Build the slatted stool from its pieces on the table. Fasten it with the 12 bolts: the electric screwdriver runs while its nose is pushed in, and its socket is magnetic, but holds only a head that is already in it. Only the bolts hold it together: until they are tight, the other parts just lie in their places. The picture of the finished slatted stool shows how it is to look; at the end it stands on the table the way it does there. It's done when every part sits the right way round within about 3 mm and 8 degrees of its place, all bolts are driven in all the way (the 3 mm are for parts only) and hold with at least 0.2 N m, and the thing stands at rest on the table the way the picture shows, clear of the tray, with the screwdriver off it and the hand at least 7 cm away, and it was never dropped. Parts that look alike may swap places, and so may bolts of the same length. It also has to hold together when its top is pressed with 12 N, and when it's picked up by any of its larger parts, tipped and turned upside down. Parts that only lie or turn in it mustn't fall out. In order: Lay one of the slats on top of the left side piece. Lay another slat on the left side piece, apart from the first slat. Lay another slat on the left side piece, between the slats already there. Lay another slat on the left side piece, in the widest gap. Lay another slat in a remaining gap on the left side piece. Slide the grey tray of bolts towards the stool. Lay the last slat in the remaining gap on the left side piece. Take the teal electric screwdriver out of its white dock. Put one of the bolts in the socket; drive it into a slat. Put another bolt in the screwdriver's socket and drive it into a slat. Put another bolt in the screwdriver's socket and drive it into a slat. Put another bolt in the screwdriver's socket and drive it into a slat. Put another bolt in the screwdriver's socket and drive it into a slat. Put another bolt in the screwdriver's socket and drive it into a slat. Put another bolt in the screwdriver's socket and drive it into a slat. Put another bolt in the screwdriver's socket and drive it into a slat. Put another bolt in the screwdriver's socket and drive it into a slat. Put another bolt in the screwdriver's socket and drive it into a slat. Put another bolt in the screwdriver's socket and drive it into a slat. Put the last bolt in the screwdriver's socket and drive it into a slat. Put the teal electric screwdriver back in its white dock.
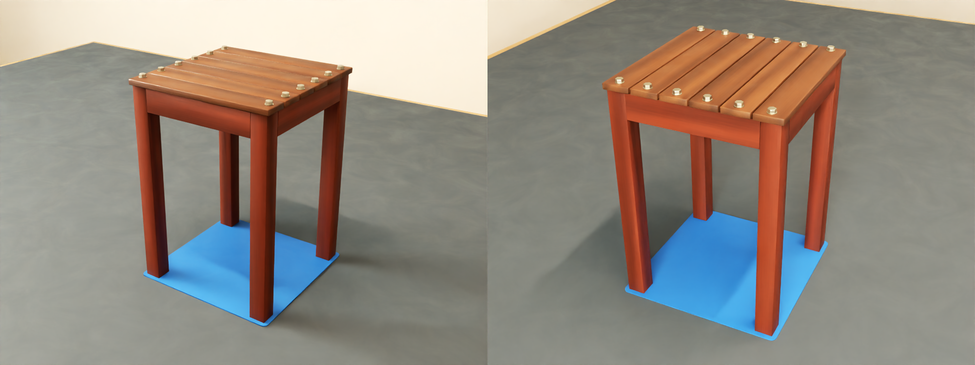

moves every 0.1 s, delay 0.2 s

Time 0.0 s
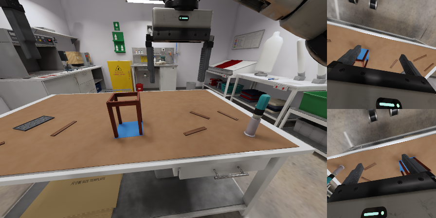C525 R512515314500600500401500489110e571493290 L426502303500600500401500489110e407479242 E494526

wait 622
R500499500 L500499500
R500496500 L500496500e500496500
R500490500e500490500 L500490500e500490500
R500484500e500483500 L500484500e500483500
R500479500e500478500 L500479500e499478500
R500474500e501474500 L500474500e499473500
R500470500e501470501 L500471500e499469500
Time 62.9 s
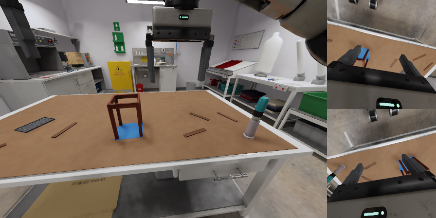C526 R509513318500600500401500489110e569489293 L423500307500600500401500489110e405476245 E494526

R500468500e501466501 L500468500e498465500
R500466500e502463503 L500465500e496461500
R499465500e503461505 L500464500e495456499
R499464500e505459508 L500464501e494451498
R500466500e507458511 L500465501e494447499
